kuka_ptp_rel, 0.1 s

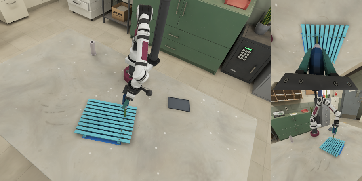R joints -32 24 108 -35 61 98, 341 143 149, 8 -24 -97, 94 34 0, 34. Camera 809 435 902, -59 -30 -75, -54 84 9

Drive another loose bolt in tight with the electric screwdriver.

PTP_REL {A1 -0.03, A2 0.05, A3 -0.02, A4 0.00, A5 -0.02, A6 0.05}
GRIP(0.0)
